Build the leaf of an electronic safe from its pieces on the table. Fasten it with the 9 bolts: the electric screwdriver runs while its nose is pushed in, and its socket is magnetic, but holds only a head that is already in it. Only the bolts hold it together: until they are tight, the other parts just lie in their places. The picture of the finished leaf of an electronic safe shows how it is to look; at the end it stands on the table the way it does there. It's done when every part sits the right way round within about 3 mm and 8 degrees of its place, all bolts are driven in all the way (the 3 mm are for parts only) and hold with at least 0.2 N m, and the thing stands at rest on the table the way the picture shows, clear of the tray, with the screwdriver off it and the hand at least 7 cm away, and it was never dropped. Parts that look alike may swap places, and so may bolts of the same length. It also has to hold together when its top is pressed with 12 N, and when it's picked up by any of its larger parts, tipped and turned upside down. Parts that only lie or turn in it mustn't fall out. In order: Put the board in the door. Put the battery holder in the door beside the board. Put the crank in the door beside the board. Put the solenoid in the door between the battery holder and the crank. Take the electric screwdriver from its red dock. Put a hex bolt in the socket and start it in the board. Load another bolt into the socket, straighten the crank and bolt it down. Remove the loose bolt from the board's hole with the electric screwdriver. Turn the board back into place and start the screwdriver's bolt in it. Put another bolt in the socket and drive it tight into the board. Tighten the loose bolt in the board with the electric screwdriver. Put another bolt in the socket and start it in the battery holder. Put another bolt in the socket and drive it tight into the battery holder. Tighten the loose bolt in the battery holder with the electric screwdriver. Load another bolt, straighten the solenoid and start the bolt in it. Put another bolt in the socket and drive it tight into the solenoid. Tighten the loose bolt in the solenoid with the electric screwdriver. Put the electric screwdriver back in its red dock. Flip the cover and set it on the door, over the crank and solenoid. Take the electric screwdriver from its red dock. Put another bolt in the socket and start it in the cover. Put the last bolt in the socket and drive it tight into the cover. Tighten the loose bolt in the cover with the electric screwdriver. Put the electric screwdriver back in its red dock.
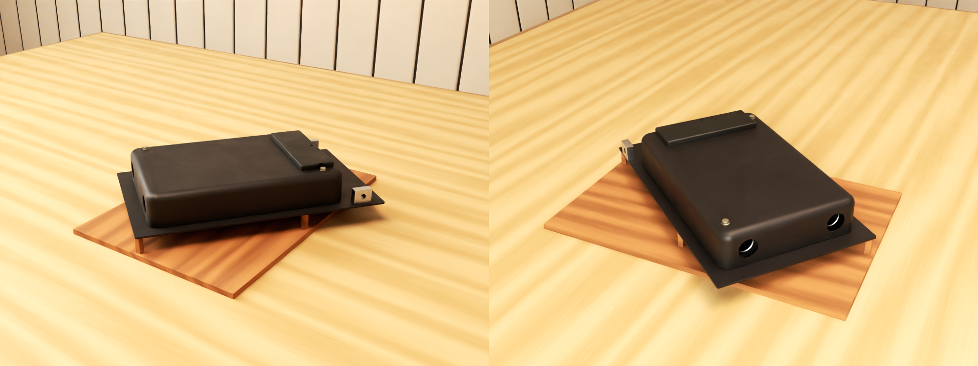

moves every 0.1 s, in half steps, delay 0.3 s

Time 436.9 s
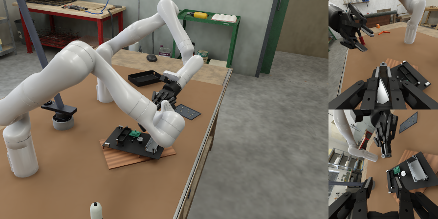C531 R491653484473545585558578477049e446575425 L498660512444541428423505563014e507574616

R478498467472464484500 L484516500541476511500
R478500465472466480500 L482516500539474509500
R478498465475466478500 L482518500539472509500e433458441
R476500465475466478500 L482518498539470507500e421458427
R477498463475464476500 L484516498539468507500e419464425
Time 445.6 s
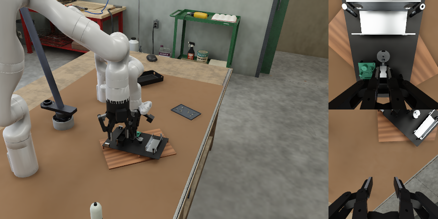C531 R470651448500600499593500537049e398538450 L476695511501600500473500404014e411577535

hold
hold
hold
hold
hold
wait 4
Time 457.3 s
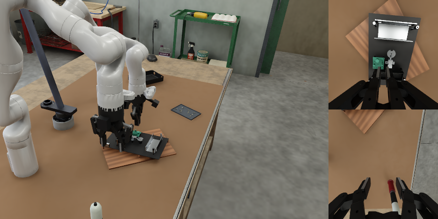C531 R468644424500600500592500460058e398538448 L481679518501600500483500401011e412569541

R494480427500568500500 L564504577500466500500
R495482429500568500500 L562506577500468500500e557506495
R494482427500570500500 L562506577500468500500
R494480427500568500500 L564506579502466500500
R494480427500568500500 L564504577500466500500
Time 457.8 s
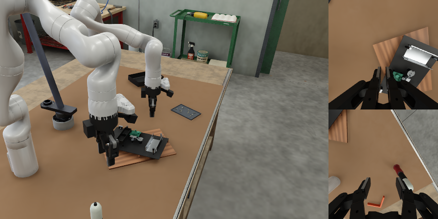C531 R467639404500600500550500413058e401539444 L497680537501600500512499401011e424567542

R495482429500568500500 L562504577500468500500e568512501
R495484431500566502500 L562504577500468500500
R495490435500560500500 L560504577500468500500
R495504447500550500500 L562504579500466500500e575518510
R497518461498536500500 L562504577500468500500
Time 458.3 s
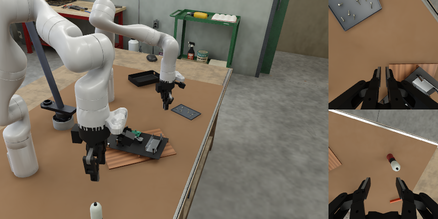C531 R466633385500600501489501401058e407543438 L513681558500600500541500409011e442569542

R501538480500520500500 L562504577500468500500
R497548490500508500500 L561506575500470500500
R498550498 L552514563500474500500e569526515
R500542502498500500500 L542520552500478500500
R502530502 L526526534500486498500
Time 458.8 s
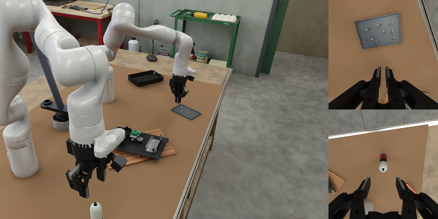C531 R465638375500600501456501410058e413547433 L529682578500600500566500425011e462573546

R502518500 L518526518500492498500
R500506500 L505522505
L502514502
hold
hold
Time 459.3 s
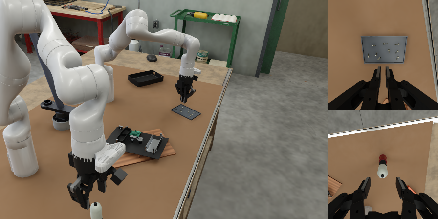C531 R465646375500600500456500410058e414548432 L537688588500600500576500435011e476579549

hold
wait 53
R500502500500500500488 L502502498500502502503
R500508500 L505504495497506504503
R500516500 L511510489491514509503
R500530500 L519518480484524516494
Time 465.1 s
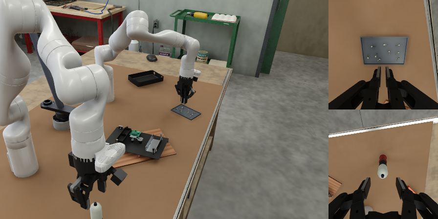C531 R465646375500600500456500410058e414547432 L537689588500600500576500435011e476580549

R502540502 L525528475481532524500
R502550502 L529534467478538527500e594554549
R502550502 L528538471480536528500
R500546500 L519538478485528522500
R500540500 L512532487490516515500
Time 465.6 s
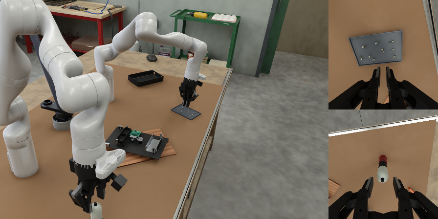C531 R465652375500600500456500410046e415548431 L541693584488599491564501423006e487583555

R500528500 L507522495493508507500
R500518500 L502514498
R500508500 L500506500
hold
L500500500
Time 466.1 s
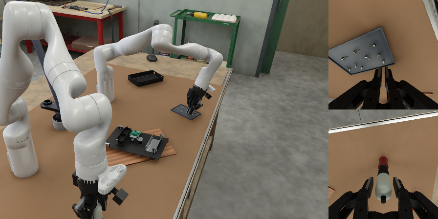C531 R465663375500600501456500410046e418551429 L546701580469594485546501411007e503596564

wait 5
R500500500500500500460
R500500500500500500460
R500500500500500500460
R500500500500500500460
R500500500502500500490
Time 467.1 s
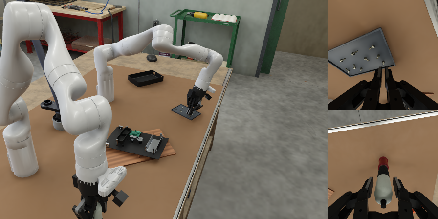C531 R465664375500600500456500410046e419551429 L546702580469594484546500411007e504596564

R500500500502500500490
R500500500500500500490
hold
hold
hold
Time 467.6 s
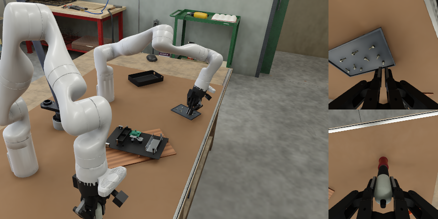C531 R465664375500600501456501410031e419551428 L546702580469594484546500411007e504596564

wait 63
L500504500500504500500
L500510500500508500500
L498512500
L500512500
L500508500500502498500
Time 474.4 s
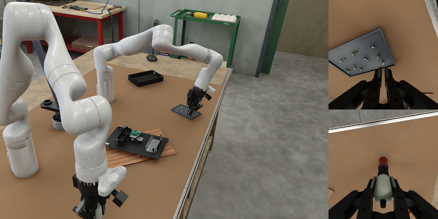C531 R465664375500600501456501410031e419551429 L546702580469594484545500411007e504596564

L500508500
L500504500500500500500
L500504500
hold
L500500500
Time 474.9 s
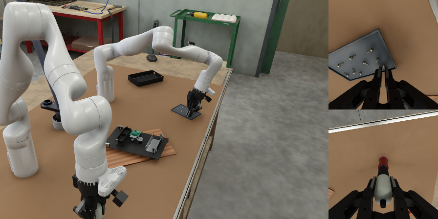C531 R465664375500600501456501410031e419551429 L546705580469594486542500409007e504598563

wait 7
L500500500500500500493
hold
hold
hold
hold
hold
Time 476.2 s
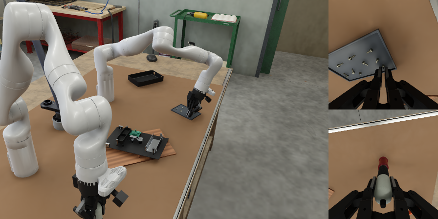C531 R465664375500600501456501410031e419551429 L546705580469594485543500410002e504598564

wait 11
R500498500 L500498500
R500494500 L500494500
R500484500 L500482500
R500470500 L502468500
R500452500 L498454498498506500500
R500434500 L491444493492516501500
R500418500 L480446487484532502500e489452525
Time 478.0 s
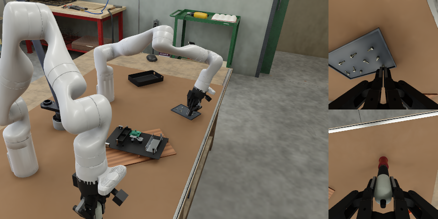C531 R465663375500600501456501410031e418551429 L546703580469594485543500410002e504597564

R500412500 L470456480474550501500e494442548
R502416500 L463470475467560502500e499438568
R501424504 L461478473466562499500e504444579
R501434510 L461484473464562499500e507456582
R503444523 L462484471460562499500e511464584
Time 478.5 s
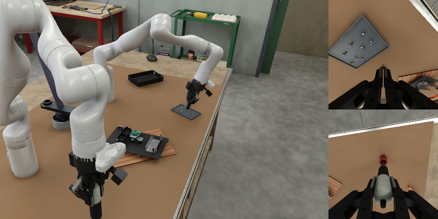C531 R465644375500600500456500410031e414547432 L541691576464592481516486402002e501586570

R505456537 L461484473458562496500e513474584
R507470551 L461484473458560496500e515480585
R508482564 L461484473458556496500e517488587
R508494574 L461486473456554494500e519498585
R510496578 L461486475454554494500e521506585
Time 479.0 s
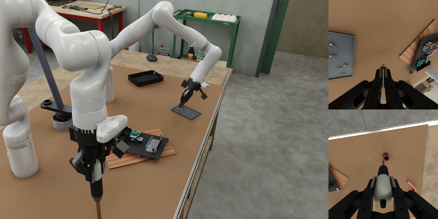C531 R466630381500600501456501410031e411545436 L531687569454585474462455419002e503575590

R508494578 L461486475454552494500e523516586
R510496580 L463484475455550492500e525524586
R512498580 L461486473453550492500e527534586
R513496582 L461486473451550491500e529544587
R512498580 L461488473449548491500e531558585
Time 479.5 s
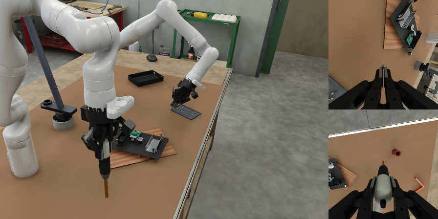C531 R468628400500600500456500410031e405541446 L521683562445577468429436470002e507574612

R510496580 L465486473447546489500e527556570
R510498580 L463486473447544489500
R510496580 L461484473447544487500
R510496580 L461486475445542487500
R509496584 L459488474445542487500
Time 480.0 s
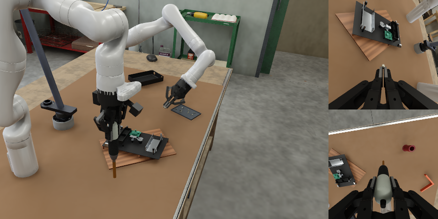C531 R470628422500600500456500410031e400538453 L512679555437567461423445532002e514586633

R510496592 L455490472443540486500
R511496596 L452494467447536487500
R515496603 L452506469459526489500
R514496605 L452516469473516492500
R514496607 L455524472486508496500
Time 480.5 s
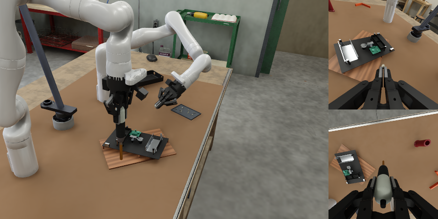C531 R473627444500600501456501410031e396537458 L501676548429556457439483578002e518597641

R512498605 L461524477
R511500602 L470520482
R510500604 L483512490
R512498605 L491508495
R512498607
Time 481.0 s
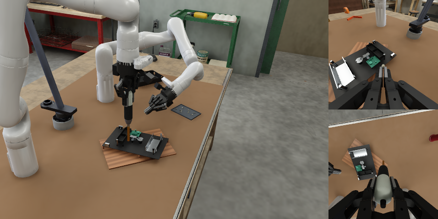C531 R476627471500600500456500410031e398537464 L490681540427552456448500585002e521605641

R512498605
R512498605
R512498605
R512498605
R510500604
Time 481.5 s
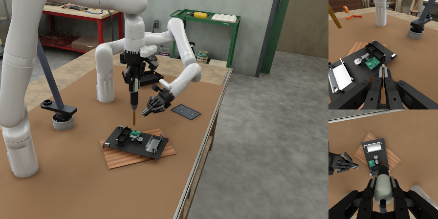C531 R479627499500600500456500410031e405539471 L488682539427552456448500585002e522606641

R511500600
R510504592
R510508574
R507514553
R506516531
